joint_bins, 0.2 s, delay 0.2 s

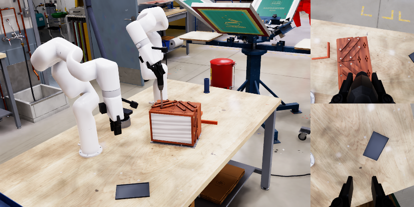R joints 21 -28 -33 129 -16 76 -67, 400 -450 289, 0 0 -100, 88 -47 0, 34. L joints 38 -15 24 110 -23 75 -104, 330 -27 402, 50 8 -86, 16 -99 0, 34. Camera 1299 -1315 907, -57 73 -39, 80 59 -7

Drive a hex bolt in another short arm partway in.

128 128 128 128 128 128 128 99 128 128 128 129 128 127 128 0
